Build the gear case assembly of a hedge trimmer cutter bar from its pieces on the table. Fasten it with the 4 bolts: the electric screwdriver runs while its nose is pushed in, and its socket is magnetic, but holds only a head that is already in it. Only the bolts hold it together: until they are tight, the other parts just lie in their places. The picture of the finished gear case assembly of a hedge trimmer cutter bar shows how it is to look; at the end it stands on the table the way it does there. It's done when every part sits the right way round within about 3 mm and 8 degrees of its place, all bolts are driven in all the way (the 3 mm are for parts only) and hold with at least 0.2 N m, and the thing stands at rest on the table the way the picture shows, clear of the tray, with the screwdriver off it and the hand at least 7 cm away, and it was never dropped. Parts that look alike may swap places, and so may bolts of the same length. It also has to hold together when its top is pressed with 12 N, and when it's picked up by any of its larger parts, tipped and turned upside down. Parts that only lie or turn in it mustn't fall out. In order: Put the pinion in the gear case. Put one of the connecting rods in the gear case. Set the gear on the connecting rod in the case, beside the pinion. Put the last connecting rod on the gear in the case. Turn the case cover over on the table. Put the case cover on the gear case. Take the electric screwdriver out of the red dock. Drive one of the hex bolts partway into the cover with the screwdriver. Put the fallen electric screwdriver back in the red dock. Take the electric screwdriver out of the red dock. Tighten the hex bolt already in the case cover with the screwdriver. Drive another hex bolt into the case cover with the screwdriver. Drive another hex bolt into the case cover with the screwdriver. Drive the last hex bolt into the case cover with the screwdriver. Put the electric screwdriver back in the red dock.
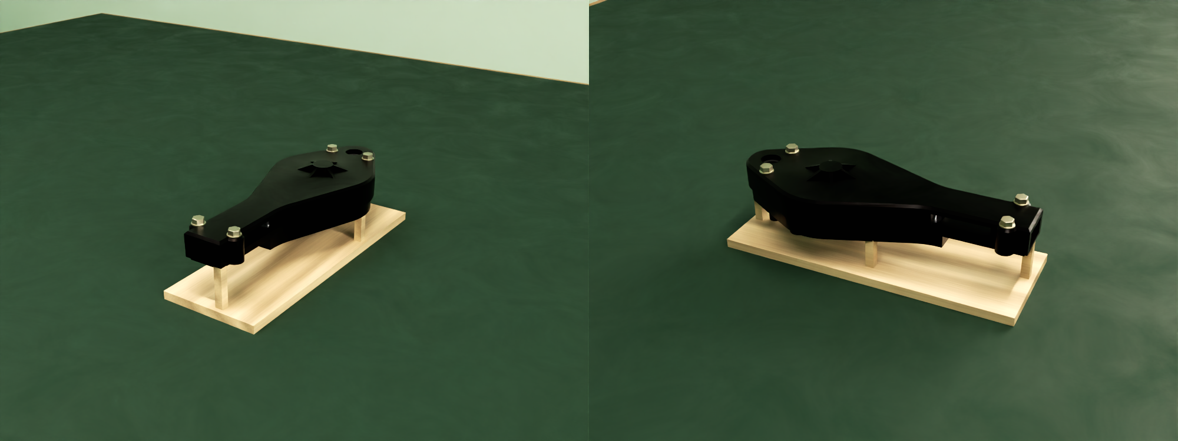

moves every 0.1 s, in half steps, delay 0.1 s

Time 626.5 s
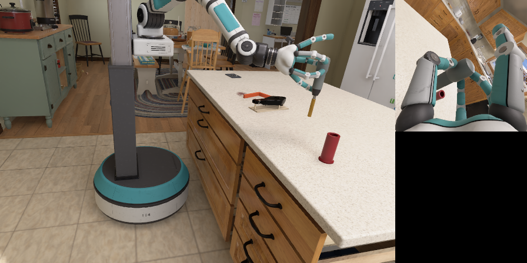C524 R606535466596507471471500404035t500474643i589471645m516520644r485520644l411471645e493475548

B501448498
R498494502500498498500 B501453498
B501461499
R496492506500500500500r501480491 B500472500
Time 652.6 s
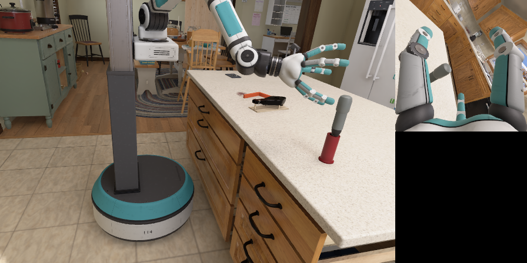C524 R601538444596508474474498403156t500414647i582473647m551569647r449570647l419473647e494468525

R496496540485478517500t500510500i490503500m494491500r506491500l510504500
R495496548483474519500t500509500i490504500m494491500r506491500l510504500
R493494550481472519500t500507500i490504500m494491500r506491500l510504500
R493494552479468519500t500505500i489504500m493491500r507491500l511503500
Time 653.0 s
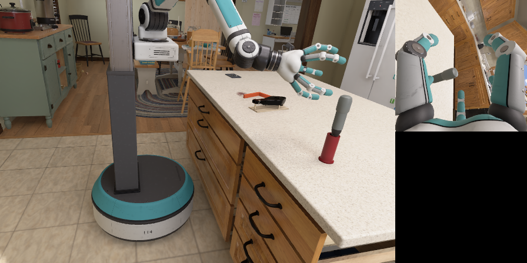C524 R600538454598519489493483402131t500426647i570478647m543559647r457559647l431478647e492463527

R495498552479468519500t500505500i489503500m493491500r507491500l511503500
R495498554477468519500t500506500i489503500m493491500r507491500l511503500
R495498560477466519500t500508500i489503500m493491500r507491500l511504500
R493496562477464519500t500508500i489504500m493491500r507491500l511504500
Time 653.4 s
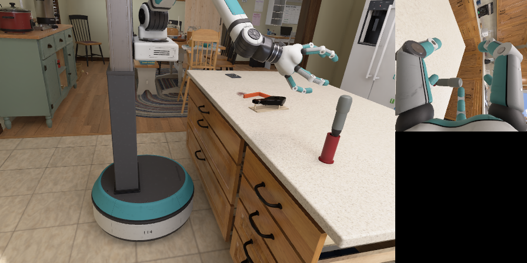C524 R599538467594533508520467408109t500433647i557481647m535548647r465548647l443481647e491459529

R493496562475464519500t500509500i489504500m493491500r507491500l511504500
R495494560473464520500t500509500i489504500m493490500r507490500l511504500
R495494560473462522500t500509500i489504500m493490500r507490500l511504500
R493494560473462522500t500509500i495501500m497496500r503496500l505502500
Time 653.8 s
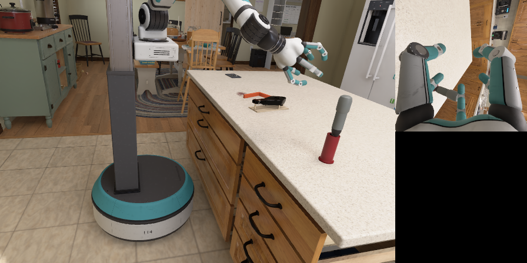C524 R598538480583550525549455425084t500444647i545486647m527538647r473538647l456486647e491455534

R491496563471462522500t500510500i495501500m497496500r503496500l505501500
R491494563471460522500t500511500i497501500
R491496563471460522500t500502499i497501499m498497499r502497499l503501499
R493498560469460522500t500510497i483506495m490486495r510486495l516505495
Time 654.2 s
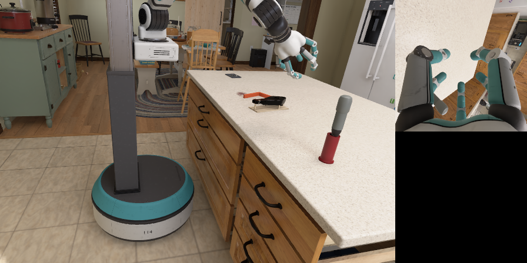C524 R596538494565568533575452454070t500455647i540487647m524534647r475534647l460487647e493450540

R495498560469458522500t500521493i470510487m482475487r518475487l530510487
R495496560469458522500t500527490i465511482m479471482r521470482l535511482
R491496563467458524500t500497503i511496504m507509504r493509504l489497504
R494494564467458524500t500487506i524492510m514520510r486520510l476492510
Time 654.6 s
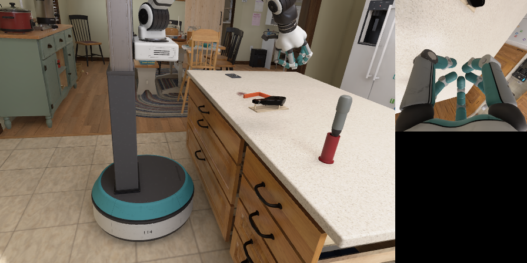C524 R594539507541585531591459492018t500475640i512496635m508511635r492510635l488496635e496447548

R496496564467458522500
R495496562467458522500
R493496562467458522500
R495498560469460522500
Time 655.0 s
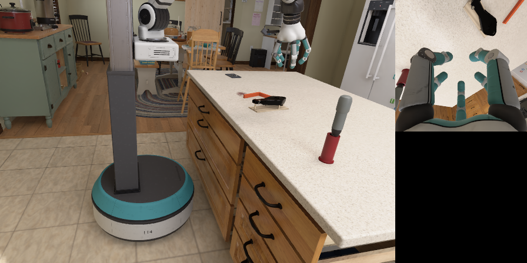C524 R593539520518597518593477530065t500459647i539487647m523533647r477533647l461487647e499444558

R497498556469460522500
R497498548475466519500
R496498536483476515500
R497498520490486509500
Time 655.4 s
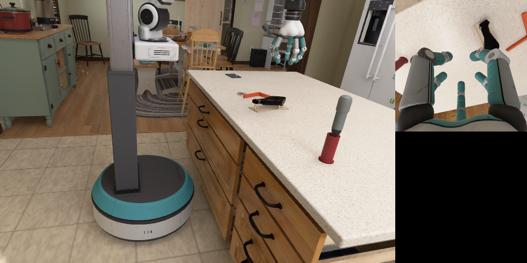C524 R592539530501600502584498554065t500459647i539487647m524533647r476533647l461487647e502443566

hold
hold
hold
hold
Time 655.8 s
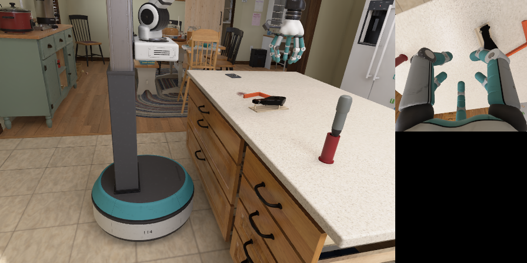C524 R592539531500600500583500556065t500459647i539487647m524533647r476533647l461487647e503443566

hold
B500496500
B500488500
B500478500
B500468500
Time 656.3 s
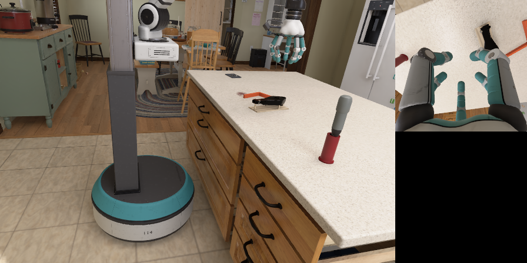C524 R593539528500600500583500556065t500459647i539487647m524533647r476533647l461487647e504443562

B500459500
R498500496 B500452500
B500445499
B500440499
